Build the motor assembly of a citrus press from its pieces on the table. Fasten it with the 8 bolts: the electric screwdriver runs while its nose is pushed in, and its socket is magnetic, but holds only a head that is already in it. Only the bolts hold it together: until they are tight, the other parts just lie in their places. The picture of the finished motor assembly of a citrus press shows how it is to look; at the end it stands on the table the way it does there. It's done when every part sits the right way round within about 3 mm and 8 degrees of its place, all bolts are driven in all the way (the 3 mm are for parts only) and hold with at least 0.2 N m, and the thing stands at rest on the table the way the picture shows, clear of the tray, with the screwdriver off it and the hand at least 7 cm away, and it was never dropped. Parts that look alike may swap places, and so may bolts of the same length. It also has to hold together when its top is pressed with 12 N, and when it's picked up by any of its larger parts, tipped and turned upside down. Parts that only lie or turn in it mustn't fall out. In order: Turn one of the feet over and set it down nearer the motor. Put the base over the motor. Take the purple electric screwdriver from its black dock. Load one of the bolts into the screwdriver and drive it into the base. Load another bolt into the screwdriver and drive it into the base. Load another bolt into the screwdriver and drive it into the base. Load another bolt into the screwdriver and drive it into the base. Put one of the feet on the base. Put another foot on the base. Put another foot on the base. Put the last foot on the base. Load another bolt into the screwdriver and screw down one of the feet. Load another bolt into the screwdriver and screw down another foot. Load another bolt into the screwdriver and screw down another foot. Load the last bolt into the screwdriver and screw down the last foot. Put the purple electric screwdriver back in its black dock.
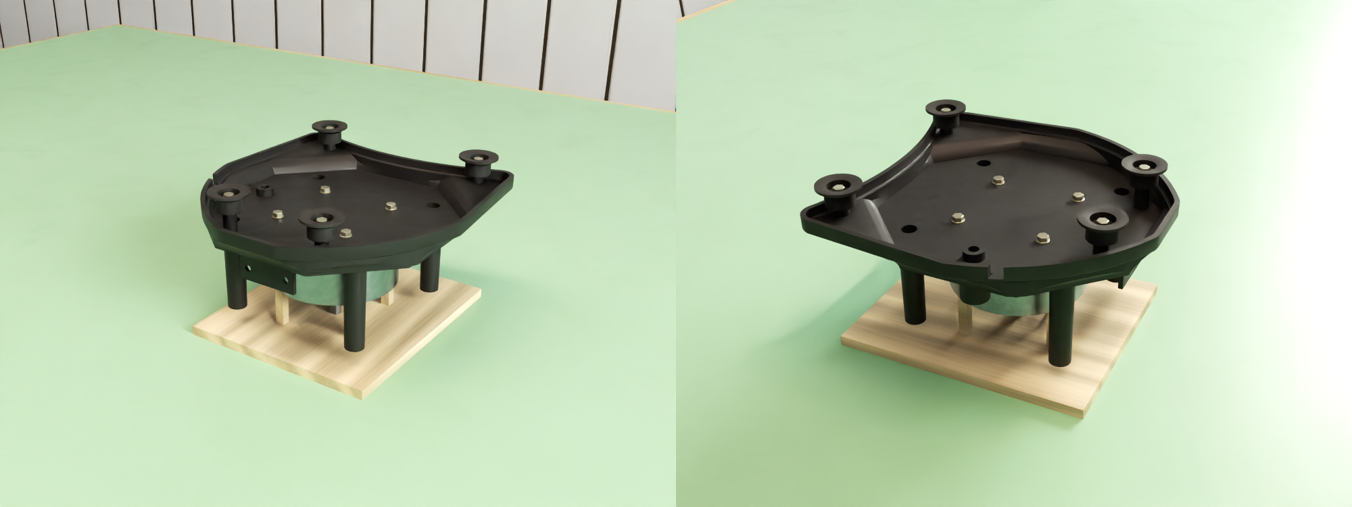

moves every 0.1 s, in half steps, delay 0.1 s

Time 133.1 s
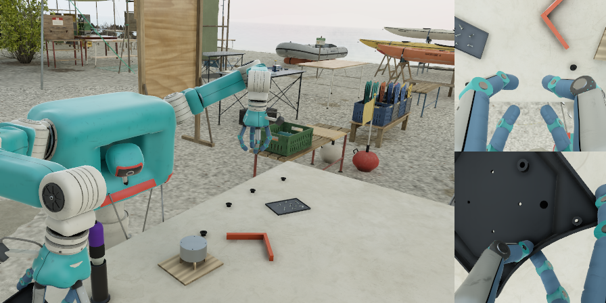C519 R436605377483599499535507593000t500496621i585500617m500507622r415500616e385562418 L526596553500600500512500401039t500526623i526500623m500474623r474500623e525547625

R505406518520438491500
R504410519520438491500i494500503
R507426530516438489500e502464511
R512448548513438487500
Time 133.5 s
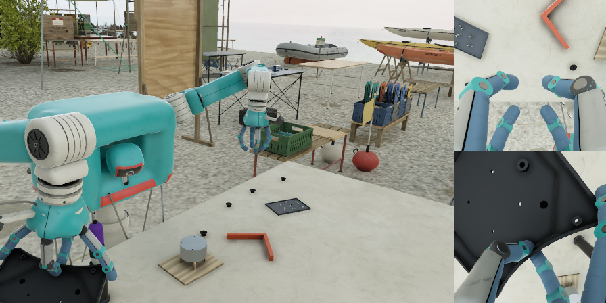C519 R438589383490599506489493599000t500496621i585500617m500507622r415500616e387554420 L526596552500600500512500401039t500526623i526500623m500474623r474500623e525547625

R516470565510440485500i495500503
R522488578508440484500t500528473i496500503 L497496501
R524494586507438481500
R526494590507438481500i494500503e468496499
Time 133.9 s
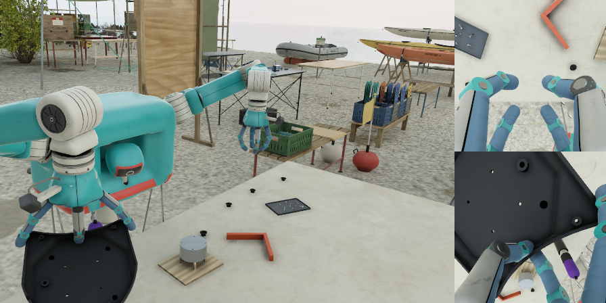C519 R443587397498600509450491586000t500496621i585500617m500507622r415500616e379553419 L526596552500600500512500401039t500526623i526500623m500474623r474500623e525547625

R526496590507440481500
R526498590507440481500i494500503
R525498587507438481500i495500503
R526496585506438480500
